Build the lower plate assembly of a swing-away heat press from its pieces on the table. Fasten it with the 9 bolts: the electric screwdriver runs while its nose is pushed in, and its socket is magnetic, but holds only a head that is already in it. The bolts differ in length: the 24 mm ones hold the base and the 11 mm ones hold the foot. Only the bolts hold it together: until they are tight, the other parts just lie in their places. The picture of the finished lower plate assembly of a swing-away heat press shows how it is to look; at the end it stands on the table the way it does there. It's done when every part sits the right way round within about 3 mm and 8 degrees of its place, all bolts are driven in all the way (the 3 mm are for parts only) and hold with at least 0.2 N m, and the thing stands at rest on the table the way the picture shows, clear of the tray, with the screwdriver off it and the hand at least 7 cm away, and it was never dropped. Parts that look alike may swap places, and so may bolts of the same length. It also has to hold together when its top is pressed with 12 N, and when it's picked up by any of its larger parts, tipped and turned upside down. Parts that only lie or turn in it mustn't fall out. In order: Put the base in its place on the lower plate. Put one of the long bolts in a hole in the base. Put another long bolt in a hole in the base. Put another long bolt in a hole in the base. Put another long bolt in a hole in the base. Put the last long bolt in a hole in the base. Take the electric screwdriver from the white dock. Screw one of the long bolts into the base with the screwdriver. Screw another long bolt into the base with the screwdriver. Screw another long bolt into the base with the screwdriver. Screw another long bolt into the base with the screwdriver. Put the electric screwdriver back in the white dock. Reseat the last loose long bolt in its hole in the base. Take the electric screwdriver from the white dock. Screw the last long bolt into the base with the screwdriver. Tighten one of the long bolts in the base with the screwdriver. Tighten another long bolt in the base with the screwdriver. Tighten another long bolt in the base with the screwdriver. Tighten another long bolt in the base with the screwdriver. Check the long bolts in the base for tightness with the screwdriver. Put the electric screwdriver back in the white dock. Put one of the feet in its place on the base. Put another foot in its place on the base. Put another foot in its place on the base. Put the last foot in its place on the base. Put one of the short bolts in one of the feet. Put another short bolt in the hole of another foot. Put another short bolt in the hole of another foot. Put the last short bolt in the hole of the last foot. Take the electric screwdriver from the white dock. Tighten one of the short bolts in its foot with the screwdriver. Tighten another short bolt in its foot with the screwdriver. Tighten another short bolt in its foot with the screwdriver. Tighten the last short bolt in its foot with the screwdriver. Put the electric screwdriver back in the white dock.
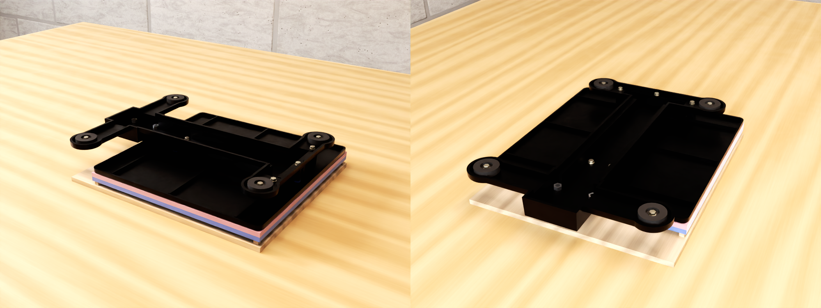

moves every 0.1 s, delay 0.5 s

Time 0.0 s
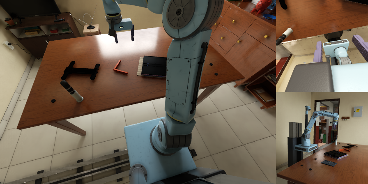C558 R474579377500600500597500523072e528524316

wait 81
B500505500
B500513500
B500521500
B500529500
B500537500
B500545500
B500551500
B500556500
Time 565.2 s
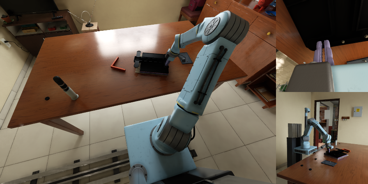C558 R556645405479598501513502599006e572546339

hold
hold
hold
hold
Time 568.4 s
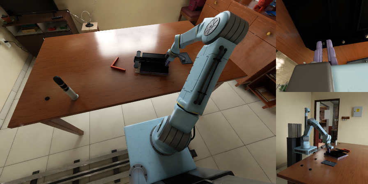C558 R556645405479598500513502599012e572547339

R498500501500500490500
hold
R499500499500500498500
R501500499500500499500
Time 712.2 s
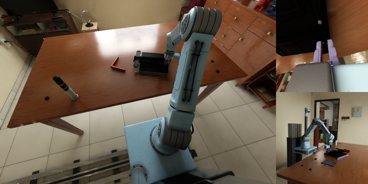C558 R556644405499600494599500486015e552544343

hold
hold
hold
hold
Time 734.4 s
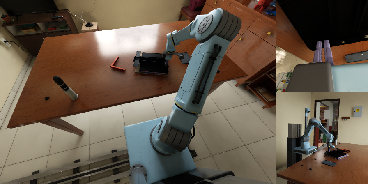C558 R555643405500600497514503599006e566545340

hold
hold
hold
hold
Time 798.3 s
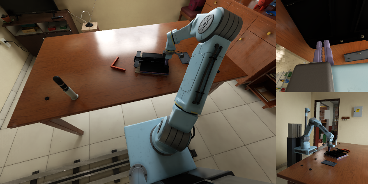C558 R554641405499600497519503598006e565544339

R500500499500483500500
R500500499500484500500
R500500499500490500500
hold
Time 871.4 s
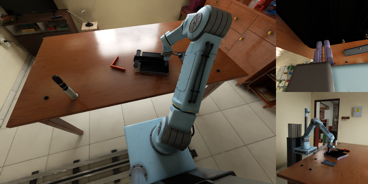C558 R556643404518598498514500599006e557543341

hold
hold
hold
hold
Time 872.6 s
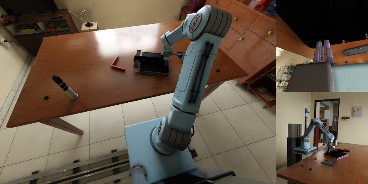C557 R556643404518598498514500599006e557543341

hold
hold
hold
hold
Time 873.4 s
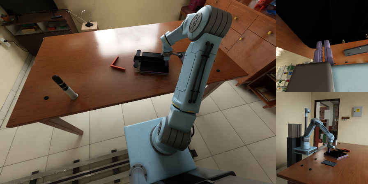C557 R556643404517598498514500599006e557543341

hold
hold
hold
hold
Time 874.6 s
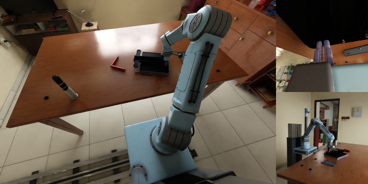C557 R556643404518598498514500599006e557543341

hold
hold
hold
hold
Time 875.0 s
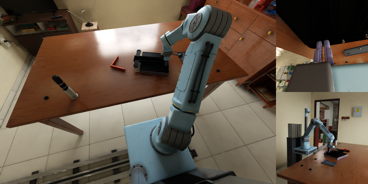C558 R556643404517598498514500599006e557543341

hold
hold
hold
hold
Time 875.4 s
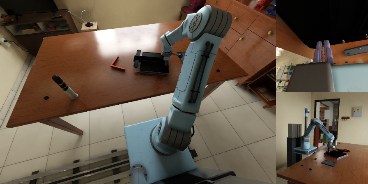C557 R556643404518598498514500599006e557543341

R500501501500505500500
R500502501500511500500
R500501501500514500500
R500501501500514500500
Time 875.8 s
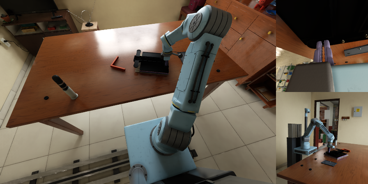C558 R556643404517598498514500599006e557543341

R500501501500512500500
R500501501500510500500
R500501501500506500500
hold
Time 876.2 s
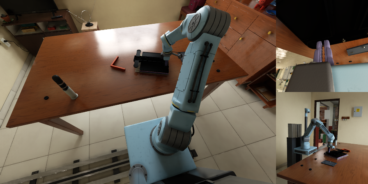C558 R556643404517598495527500596006e557544342

hold
hold
hold
hold
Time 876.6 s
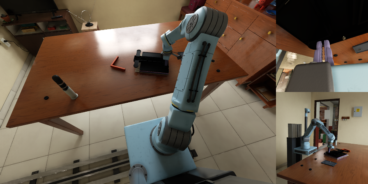C558 R556643404516598492540501591006e556544343

R500502500
hold
hold
hold
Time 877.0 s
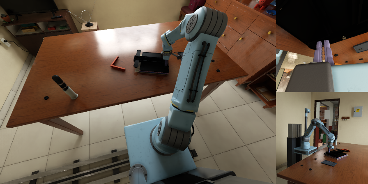C557 R556643405516598492541501591006e556544343

hold
hold
hold
hold
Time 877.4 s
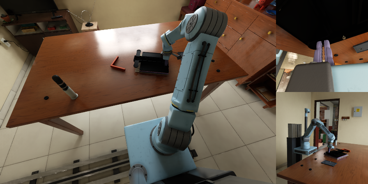C557 R556643405516598493541500591006e556544343

hold
hold
hold
hold
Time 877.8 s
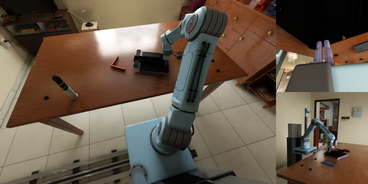C557 R556643404516598493541500591006e556544343

hold
hold
hold
hold
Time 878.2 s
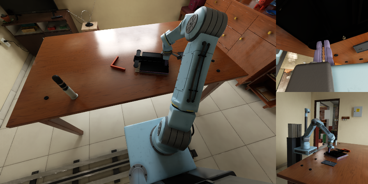C557 R556643404516598493541500591006e556544343

hold
hold
hold
hold
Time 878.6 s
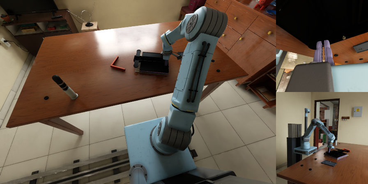C557 R556643404516598493541500591006e556544343

hold
hold
hold
hold
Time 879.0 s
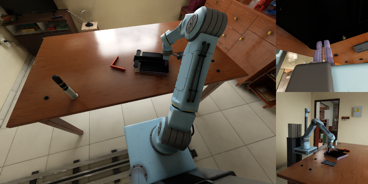C557 R556643404516598493541500591006e556544343

hold
hold
hold
hold
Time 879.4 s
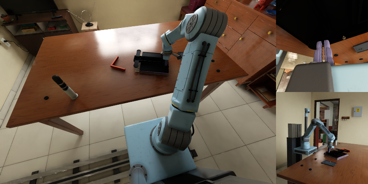C557 R556643404516598493541500591006e556544343

hold
hold
hold
hold
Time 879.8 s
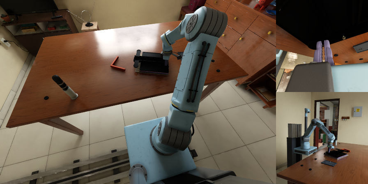C557 R556643404516598493541500591006e556544343

R500500500
R500499500
hold
hold
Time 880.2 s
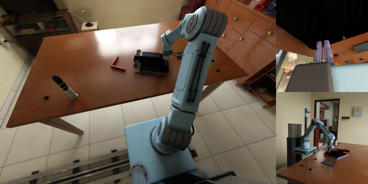C557 R556643404516598493541500591006e556544343

hold
hold
hold
hold
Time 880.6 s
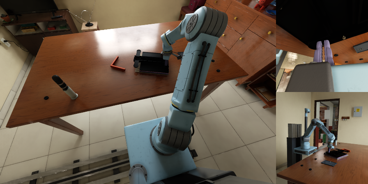C558 R556643404516598492541500591006e556544343

hold
hold
hold
hold
hold
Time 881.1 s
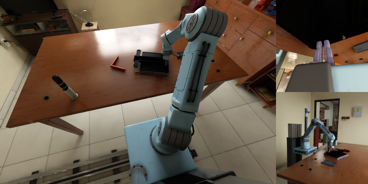C558 R556643404516598493541500591006e556544343

hold
hold
hold
hold
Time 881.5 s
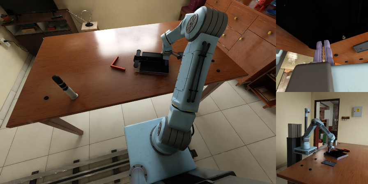C558 R556643404516598493541500591006e556544343

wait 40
R500500500500498500500
R500500500500492500500
R500499500500486500500
R500499500500484500500
R500500500501484500500
R500501499501484500500
R500501499500484500500
R500501500500486500500
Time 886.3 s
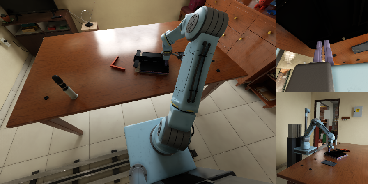C558 R556643404517598495527501596006e556544342

R500501500500490500500
R500501500500495500500
hold
R500501500499501502500
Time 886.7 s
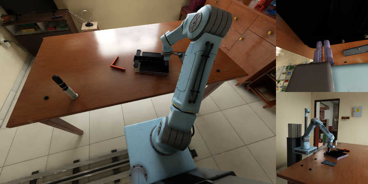C558 R556643404518598499504500600006e558543341

R500501500500502503500
R500501500501503502500
R500501500502503500500
R500501500502503499500
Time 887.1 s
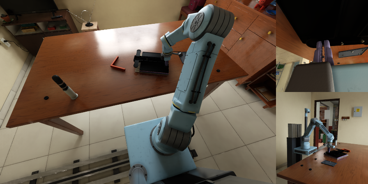C558 R556643404518598500497500600006e558543340

R500501500502503498500
R499501500501503497500
R499501500500503497500
R500501500498502498500
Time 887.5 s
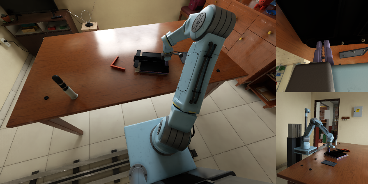C558 R556643404516599501500499600006e559542340

R500501501497502498500
R500501500497503499500
R500501500497503500500
R500501500496503502500
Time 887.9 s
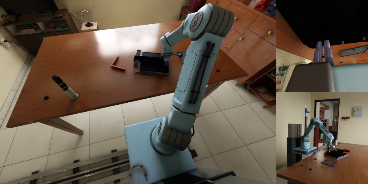C558 R556643404520598502505497600006e556542340

R500501500497503503500
R500501500499502504500
R500501500500502504500
R500500500502503504500
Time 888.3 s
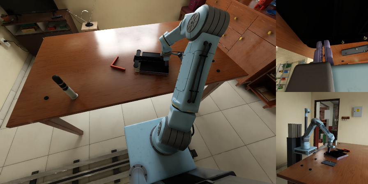C558 R555643404521598497508501600006e556543342

R500500500503503504500
R500500500504503502500
R499501500505503500500
R499501500505502498500
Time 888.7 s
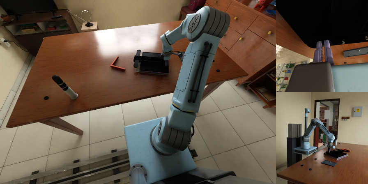C558 R556643404516599494512504599006e558544342

R499501500504502496500
R499501501502503495500
R499501501499503494500
R500501501497503495500
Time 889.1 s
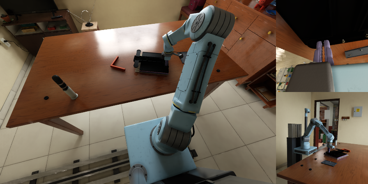C557 R556643404513599499516498599006e559543340

R500501501496502496500
R500501501494502499500
R500501501493503501500
R500501501494503504500
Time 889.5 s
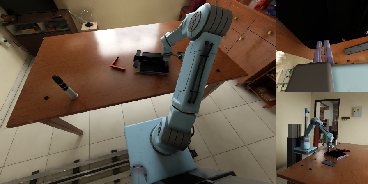C558 R555643404520598501520495598006e554542340

R500501501496503506500
R500501500499503507500
R500501500501503507500
R500501500504502506500
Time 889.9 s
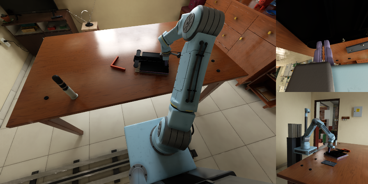C558 R555643404523597492524502597006e553544343

R500500500506503504500
R500501499507503502500
R500501500507503499500
R500501500507503496500
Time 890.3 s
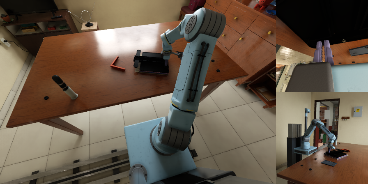C558 R556643404513599489527507596006e557546344

R499501500505502494500
R499501500502502492500
R499501500499503493500
R500501501495503496500
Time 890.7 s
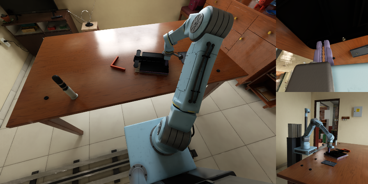C557 R556643404510599498531498595006e558543341

R500501501493503501500
R500501501495502504500
R500500500498502504500
R500500500499501503500
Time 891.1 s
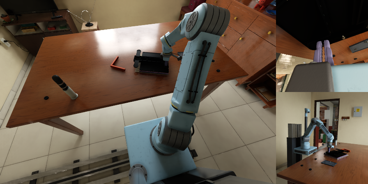C558 R556643404520598501534492594006e553541341

hold
hold
hold
hold
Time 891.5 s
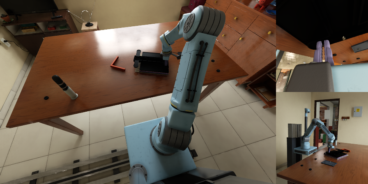C558 R555643404517598494538499593006e554544343

hold
hold
hold
hold
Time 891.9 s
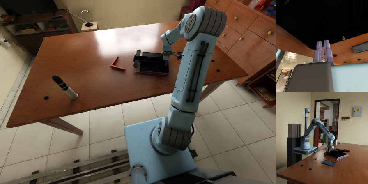C558 R556643404516598493538500593006e555544343

hold
hold
hold
hold
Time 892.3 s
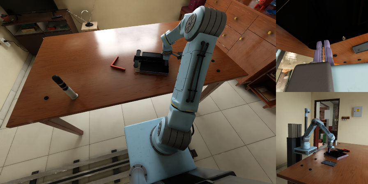C558 R556643404516598493538500593006e555544343

hold
hold
hold
hold
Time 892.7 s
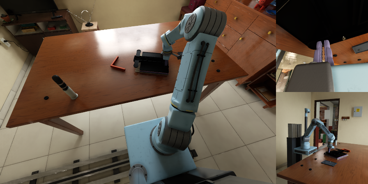C558 R556643404516598493538500593006e555544343

hold
hold
hold
hold
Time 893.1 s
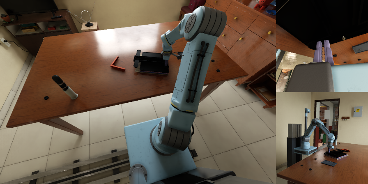C558 R556643404516598493538500593006e555544343

hold
hold
hold
hold
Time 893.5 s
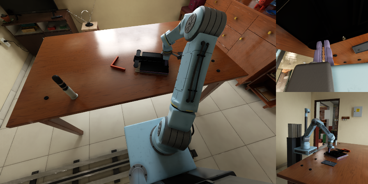C558 R556643404516598493538500593006e555544343

hold
hold
hold
hold
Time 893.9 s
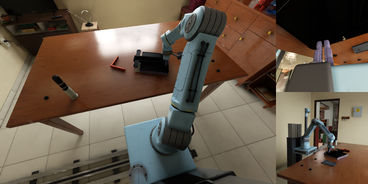C558 R556643404516598493538500593006e555544343

hold
hold
hold
hold
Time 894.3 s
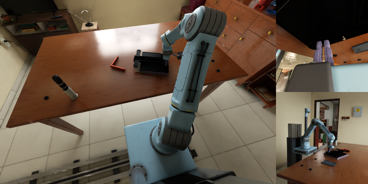C558 R556643404516598493538500593006e555544343

hold
hold
hold
hold
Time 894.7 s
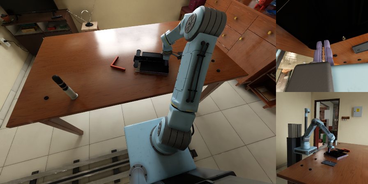C558 R556643404516598493538500593006e555544343

hold
hold
hold
hold
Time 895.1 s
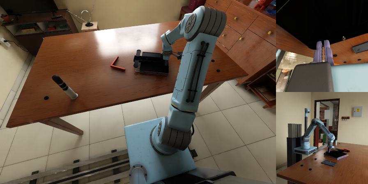C558 R556643404516598493538500593006e555544343

hold
hold
hold
hold
